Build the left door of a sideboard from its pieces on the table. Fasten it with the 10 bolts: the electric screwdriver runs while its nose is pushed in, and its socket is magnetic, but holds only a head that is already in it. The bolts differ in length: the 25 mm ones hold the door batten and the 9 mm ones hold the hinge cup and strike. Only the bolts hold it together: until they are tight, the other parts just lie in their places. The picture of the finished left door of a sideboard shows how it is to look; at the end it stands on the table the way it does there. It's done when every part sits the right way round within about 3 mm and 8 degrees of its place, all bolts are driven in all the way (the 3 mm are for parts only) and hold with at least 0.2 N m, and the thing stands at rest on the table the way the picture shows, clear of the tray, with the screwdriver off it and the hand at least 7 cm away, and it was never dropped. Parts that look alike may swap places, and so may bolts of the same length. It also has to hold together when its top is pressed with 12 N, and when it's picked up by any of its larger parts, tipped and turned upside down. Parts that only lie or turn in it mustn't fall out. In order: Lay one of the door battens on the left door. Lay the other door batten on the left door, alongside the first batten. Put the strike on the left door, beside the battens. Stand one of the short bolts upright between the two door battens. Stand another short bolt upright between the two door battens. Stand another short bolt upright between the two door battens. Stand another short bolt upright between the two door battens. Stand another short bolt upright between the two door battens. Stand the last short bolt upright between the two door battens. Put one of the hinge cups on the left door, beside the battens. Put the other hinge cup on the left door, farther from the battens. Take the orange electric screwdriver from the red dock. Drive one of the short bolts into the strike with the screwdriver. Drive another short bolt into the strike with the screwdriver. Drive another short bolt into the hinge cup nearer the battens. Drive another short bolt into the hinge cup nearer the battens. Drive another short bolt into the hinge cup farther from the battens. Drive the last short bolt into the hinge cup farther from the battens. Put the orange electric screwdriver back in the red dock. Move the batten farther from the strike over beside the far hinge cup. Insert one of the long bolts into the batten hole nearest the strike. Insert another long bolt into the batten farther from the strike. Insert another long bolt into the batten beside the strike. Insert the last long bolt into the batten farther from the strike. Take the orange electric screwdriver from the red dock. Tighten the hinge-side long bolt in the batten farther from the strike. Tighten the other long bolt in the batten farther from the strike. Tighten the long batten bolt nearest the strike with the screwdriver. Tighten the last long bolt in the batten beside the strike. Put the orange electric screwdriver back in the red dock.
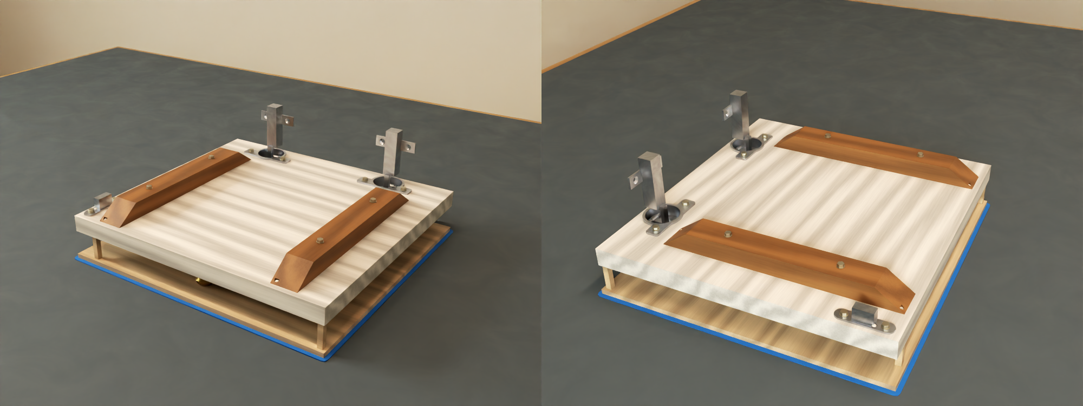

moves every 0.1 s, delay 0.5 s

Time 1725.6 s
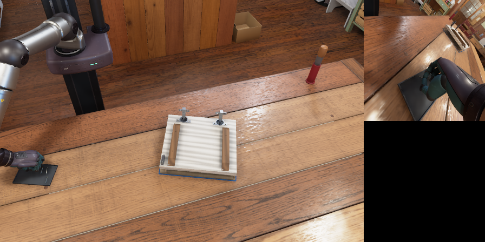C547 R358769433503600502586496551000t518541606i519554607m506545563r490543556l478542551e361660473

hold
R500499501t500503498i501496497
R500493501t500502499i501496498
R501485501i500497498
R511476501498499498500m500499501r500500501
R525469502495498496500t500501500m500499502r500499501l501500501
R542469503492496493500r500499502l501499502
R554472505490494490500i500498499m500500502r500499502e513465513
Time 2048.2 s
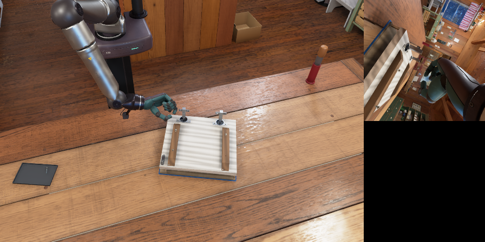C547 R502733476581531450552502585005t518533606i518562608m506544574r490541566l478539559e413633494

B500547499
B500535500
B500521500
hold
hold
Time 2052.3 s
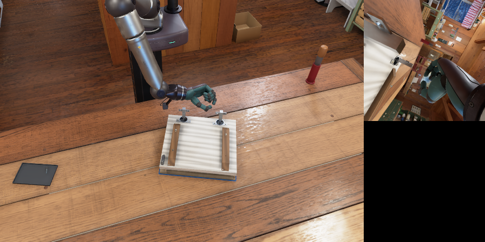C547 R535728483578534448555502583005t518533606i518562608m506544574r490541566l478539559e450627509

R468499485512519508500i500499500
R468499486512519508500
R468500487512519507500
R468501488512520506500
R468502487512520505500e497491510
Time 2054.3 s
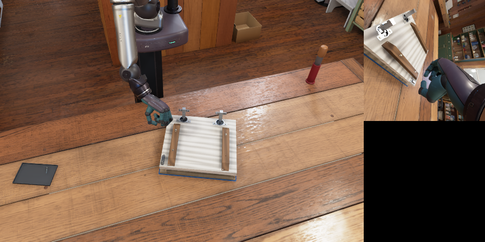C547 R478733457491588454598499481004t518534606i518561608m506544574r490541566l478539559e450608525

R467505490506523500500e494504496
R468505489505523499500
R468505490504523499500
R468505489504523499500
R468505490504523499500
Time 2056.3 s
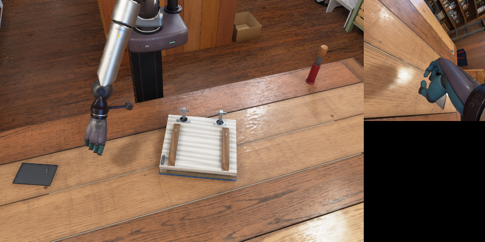C547 R422744440476597510499510401003t518534607i518560608m506544574r490540566l479539560e466625509

R468508495497524499500
R468508496496523499500
R468507497496523499500
R472507498496521500500
R477505499497517500500
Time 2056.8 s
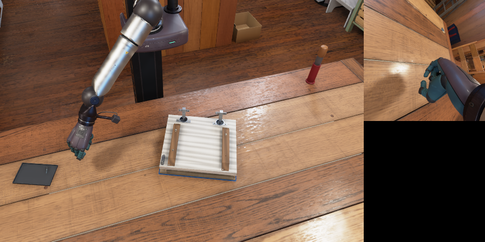C547 R407748437485598515460508409003t518534607i518560608m506544574r490540566l479539560e476642502

R481504500497514500500e504536496
R482504502498512500500e512559499
R490503500498508500500e517570503
R498502498e514554504
R502497497
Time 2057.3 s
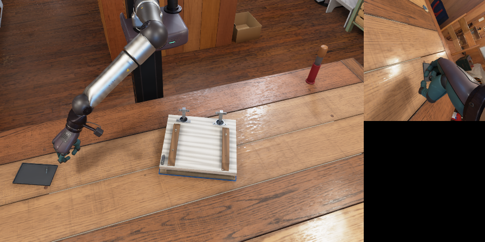C547 R395751435491598514435505424003t518534607i518560608m506544574r490540566l479539560e478659498

hold
hold
hold
hold
hold
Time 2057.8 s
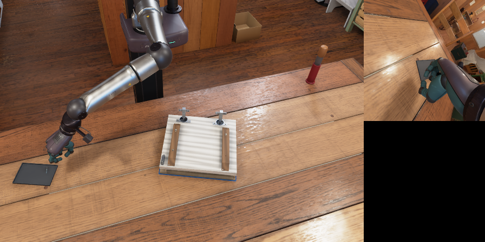C547 R390753434493599513425503434003t518534607i518560608m506544574r490540566l479539560e483680498

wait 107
R498500501499499500500
R492503503498496498500
R486506504497493495500
R484507504495489491500
R486505503492487489500
R489502503489485488500
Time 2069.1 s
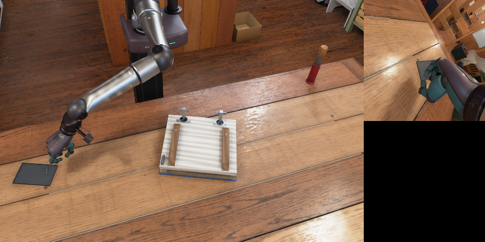C547 R390753434492599513425503434003t518534607i518560608m506544574r490540566l479539560e483680498

R490501503487484490500
R490501504485485491500
R491502504483486493500
R492501504481487495500
R493501505479489498500
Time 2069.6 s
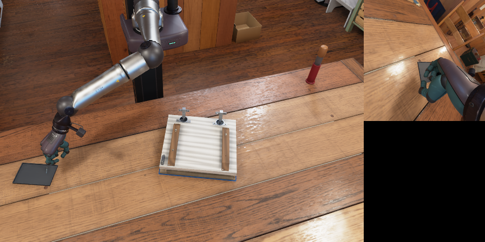C547 R385756435505600502439505421003t518534607i518560608m506544574r490540566l479539560e471672496

R493501505478492500500e480510501
R494502505478494501500
R494502505478497503500
R495502505477499505500
R495501505477503506500
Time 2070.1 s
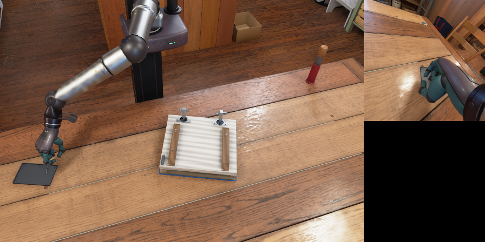C547 R382756435516596478456487411003t518534607i518560608m506544574r490540566l479539560e457669496

R496501505479506507500
R496501504480509508500
R497502504482511509500
R497502504484514509500
R498502503487516509500e516515499
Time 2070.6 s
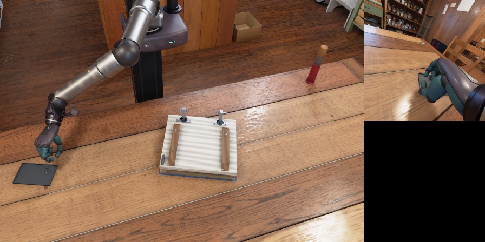C547 R379757435513586451460460418003t518534607i518560608m506544574r490540566l479539560e452675497

R498502502489518508500
R498502501491520508500
R498501501493521507500
R498501501496522505500
R498500501499523504500
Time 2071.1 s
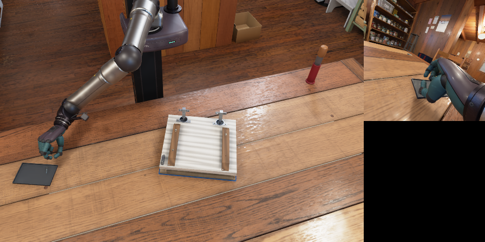C547 R377757436492571430454435439003t518534607i518560608m506544574r490540566l479539560e455680497

R498500500501523502500
R498500500503523500500
R498500500505523498500
R498499499506522496500
R498500499508521494500
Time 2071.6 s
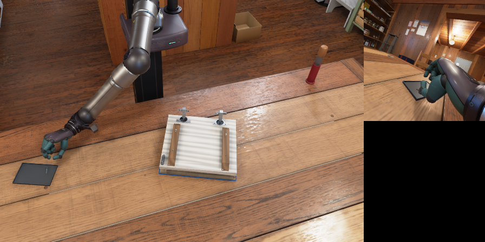C547 R374758436461562432445425463003t518534607i518560608m506544574r490540566l479539560e463681496

R496499499509519492500
R495499499511518490500
R495500499511516488500
R495500498511515486500
R494500499511513485500
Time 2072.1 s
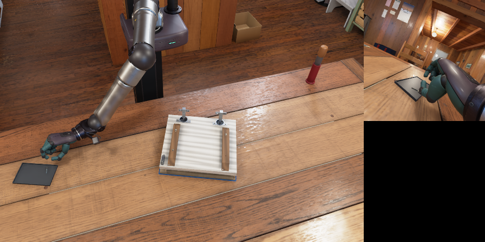C547 R373758436446568451433429476003t518534607i518560608m506544574r490540566l479539560e467675496

R494500499512511483500
R494500500511508482500
R494501500511506480500
R493501500510504479500
R492502500508503479500
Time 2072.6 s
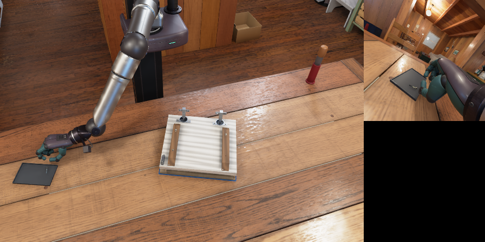C547 R370759436451585478416448485003t518534607i518560608m506544574r490540566l479539560e457664496

R492504500507501479500
R493506500505500481500
R494509500503499485500
R496513501502499490500
R498515501
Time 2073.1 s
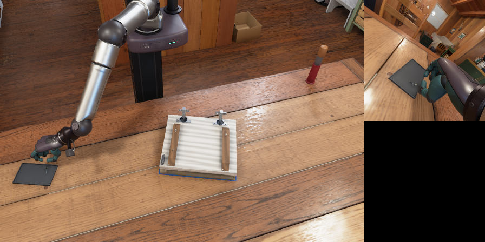C547 R369760436474596494404474487003t518534607i518560608m506544574r490540566l479539560e437656502

R500514501
R500509501
hold
hold
hold
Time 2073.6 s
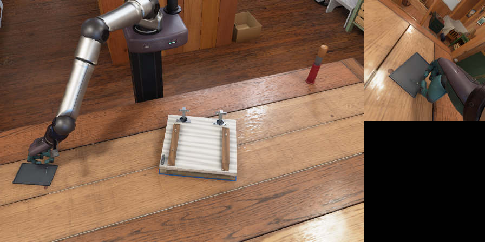C547 R367765436494600500401494486003t518534607i518560608m506544574r490540566l479539560e424659506

hold
hold
hold
hold
hold
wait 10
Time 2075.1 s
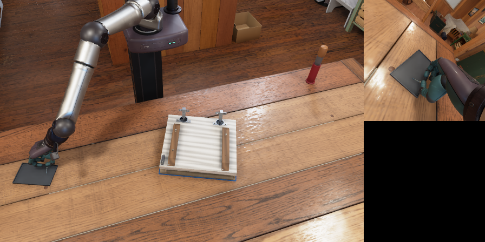C547 R367768436495600500401495486003t518534607i518560608m506544574r490540566l479539560e424661506

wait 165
R501500500
R504503497499499500500
R506507495499498499500
R506509494e505511496
R505509496
R503508498
R501507500
hold
hold
R500501502
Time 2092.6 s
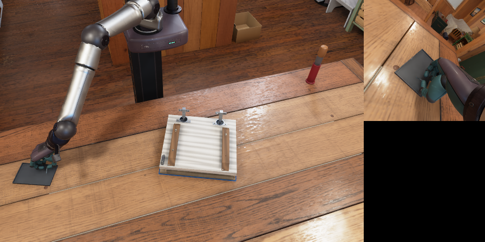C547 R369771433496600499401496484003t518534607i518560608m506544574r490540566l479539560e425665505

hold
Rt500499500
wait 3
Rt500500501i500499500
Rt500503499i500497499m500500499r500500499l500500499
Rt500505498i500495498m500500497r500500497l500500497
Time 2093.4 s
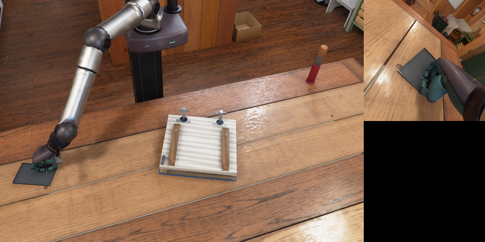C547 R369772433496600499401496484003t518534606i518560608m506544574r490540566l479539560e425666505

Rt500506498i501495498m500500497l501500497
Rm500500497r500500497
R500499501500500500500m500500497r500500497l501500498
Rt500502500i500498500m500500497l500500498
Rm500500497r500500497l500500498
Rt500502500i500497500m500500497r500501497l500500498
Rt500503499m500500497l500501498
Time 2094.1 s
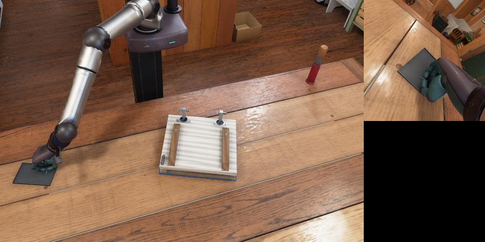C547 R369773433496600499401496484000t518538604i519555606m506544571r490540563l479539557e425666505

Rt500501500i500499500m500500497r500501497l500501498
Rt500498501i500502501m500501499r500501499l500501499
Rm500500503r500500502l500500502
R501499501m500500505r500499505l500499504
R501500501t500497501i499503500m500499508r500499508l500499506
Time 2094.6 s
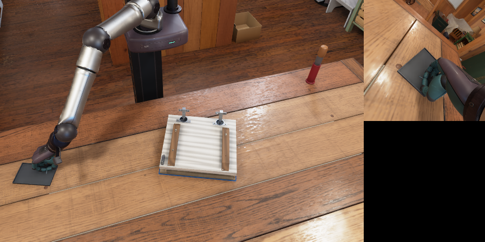C547 R369773433496600499401496484000t518540605i519554607m506544567r490541559l479540554e425666505

R501500501500500501500t500504501i500496500m500500507l500499505
hold
hold
Rt500500499i500500499
Rt501502498i501497498m500500498r500500499l500500499
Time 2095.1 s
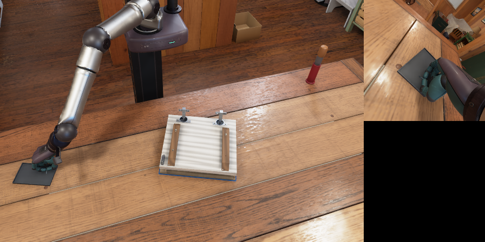C547 R369773433496600499401496484000t518538606i519555608m506544569r490541561l479540555e425666505

Rm500500497r500500497l501500497
hold
R501499501t500503499m500500497r500500497
R501497501m500500497r500500497l500500498
R501494501m500500497
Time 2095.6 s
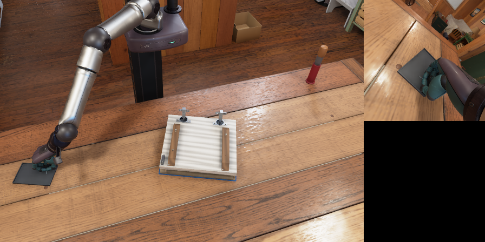C547 R369772433495600499401495484000t518540606i519554608m506544574r490540566l479539559e425666505

R501491501t500503498i500496498m500500497r500501497l500501498
R500489501t500504498m500500497l500501498
R500490501i501495497m500500497r500501497l500501498
R500493501t501505497m500500497l500501498
Rr500501497l500501498
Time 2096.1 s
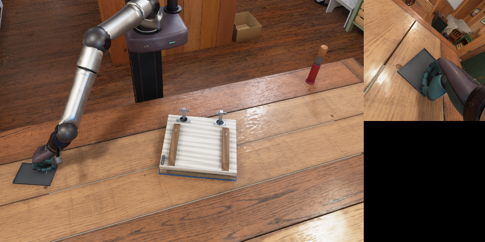C547 R369772433495600499401495484000t518541606i519553608m506544569r490540562l479539556e425666505

Rm500501498
Rl500501499
Rr500501499
Rm500501499
hold
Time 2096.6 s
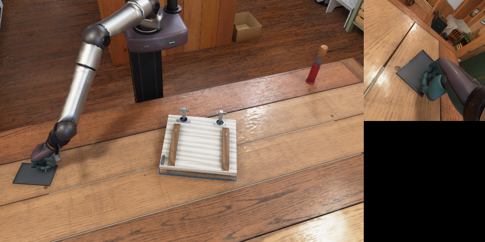C547 R369769433495600499401495484000t518541606i519553608m506544565r490542558l479541553e425663505

Rt500505498
hold
hold
hold
hold
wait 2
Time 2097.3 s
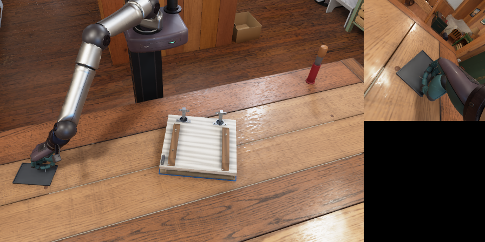C547 R369769433495600499401495484000t518541606i520553608m506545563r490543556l478542551e425663505

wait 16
Rt501504498
hold
hold
hold
hold
hold
hold
hold
hold
hold
hold
hold
hold
hold
R501495501
R501487501t500503499i500496498
R508479501501499501500t500502499i500497498m500499501
R522473501502496504500m500499502r500500501l500499501
R539472501504491507500r500499502
R553475501506487510500m500500502l500499502e545464490
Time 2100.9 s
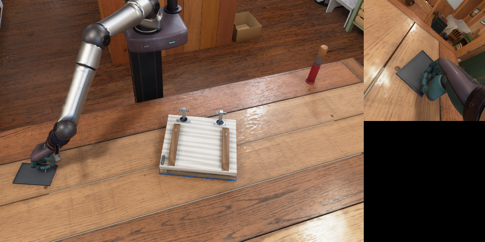C547 R369769433495600499401495484000t518541606i520553608m506545563r490543556l478542551e425663505

R560479501507485511500m500500502r500499502
R562482501508484513500t501501499m500500502
R563484502508483513500l501500501
R565487503508483513500i500498498m500500502r500500501e558485496
R567488503508483513500
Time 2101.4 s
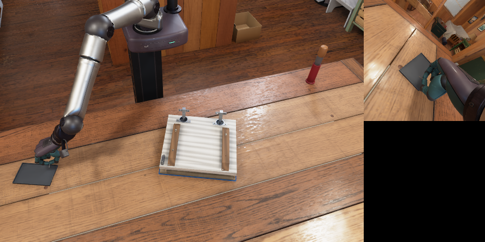C547 R379759433488599502404489475000t518541606i519553608m506544565r490542558l478541552e434650504

R567490502508483514500
R566489501508483514500l500499501
R565490502508484513500i500498499
R566490502508484513500
R566491502508483513500
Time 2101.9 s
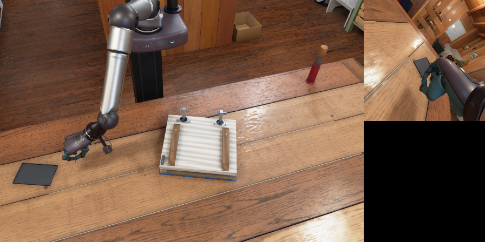C547 R406752434468594507417476450000t518540606i519553607m506544567r490542560l479541554e458641502

R566492502509483513500t499501500e546501508
R566492502509483513500
R565492503508483514500
R565492503508483514500
R565491503508483513500
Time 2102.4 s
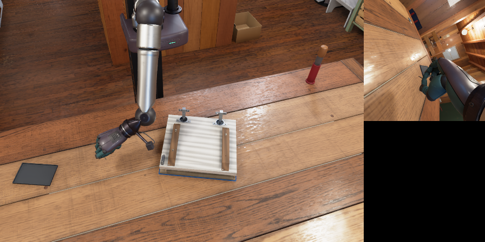C547 R434748435448585507438468428000t519540606i519553607m506544568r490542560l479540555e479639504

R566491502508483513500
R566492503508483513500
R566494504508483513500
R565495504508483513500
R565496504508483513500
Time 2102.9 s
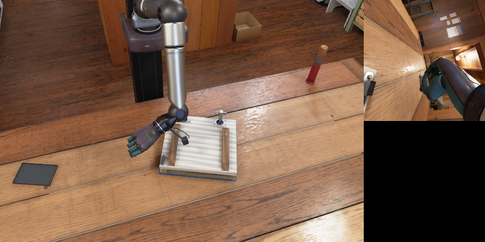C547 R463744436430572501466468412000t518540606i519553608m506544568r490542560l479540555e497639509

R565497504508483513500e530513516
R565497505508483513500
R563496505507483513500
R562495504507483513500
R561496503508483513500
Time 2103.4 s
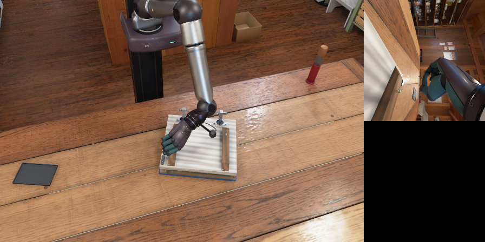C547 R491740437418557489496475403000t518540606i519553608m506544568r490542560l479540555e510642515

R561498504508483513500
R560500504508483513500
R558504504507484512500
R552509503506486510500
R540515502504490507500
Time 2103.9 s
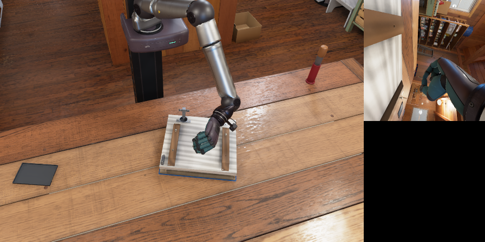C547 R519738438413541473524488404000t518540606i519553608m506544568r490542560l479540555e521648522

R526517501503494504500
R513517501
R505516501
R500516500
R499513500
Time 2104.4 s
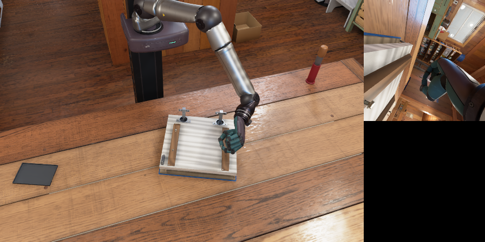C547 R545741439414529457546504411000t518540606i519553608m506544568r490542560l479540555e528657526

hold
hold
hold
hold
hold
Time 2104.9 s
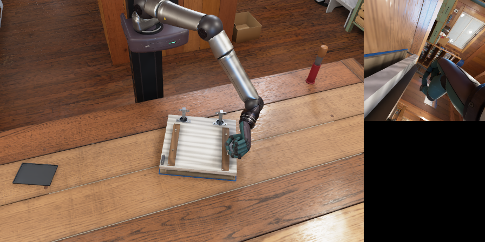C547 R547748439415529456547506412000t518540606i519553608m506544568r490542560l479540555e529665526

hold
hold
R499500501
hold
hold
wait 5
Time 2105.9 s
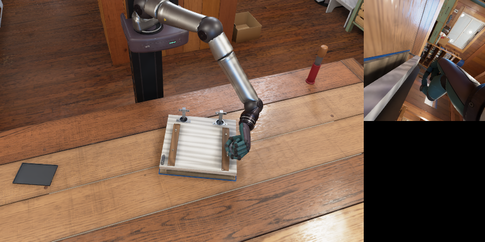C547 R547749439415529456547506412000t518540606i519553608m506544568r490542560l479540555e529666526

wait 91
R498499501
R497499502
R497500503
R497500503
R497500503
R496500503
hold
R497500502
hold
hold
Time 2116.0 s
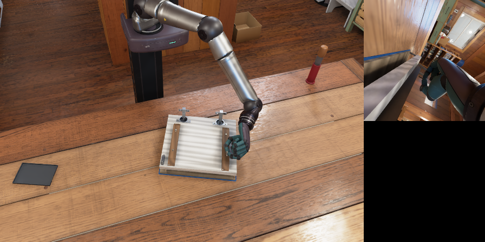C547 R546749440415529456547506412000t518540606i519553608m506544568r490542560l479540555e529666526

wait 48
R499500500
hold
R499501500
R499501501
hold
R499500502
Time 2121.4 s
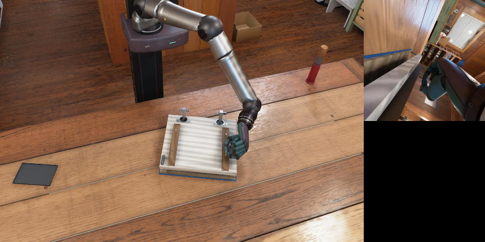C547 R546750440415529456547506412000t518540606i519553608m506544568r490542560l479540555e529665526

hold
hold
hold
R499498500
hold
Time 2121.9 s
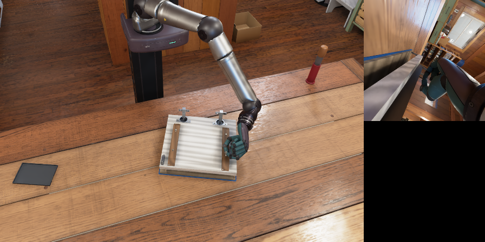C547 R546750440415529456547506412000t518540606i519553608m506544568r490542560l479540555e529666526

R499497501
R499499501
R499500501
hold
hold
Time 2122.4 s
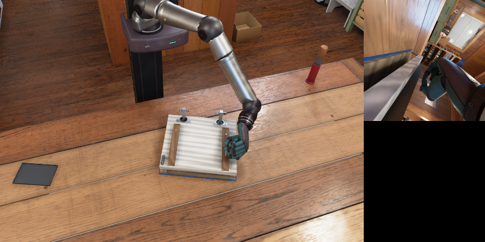C547 R546750440415529456547506412000t518540606i519553608m506544568r490542560l479540555e529666526

hold
R498499501
hold
R499498500
R500499499
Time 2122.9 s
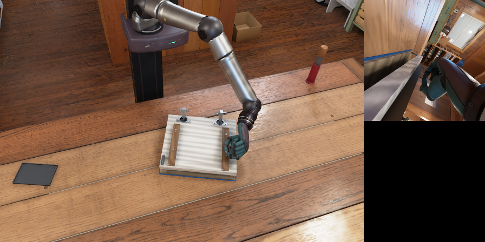C547 R546750440415529456547506412000t517540606i519553608m506544568r490542560l479540555e529666526

R500500500
R499501501
hold
R499500501
hold
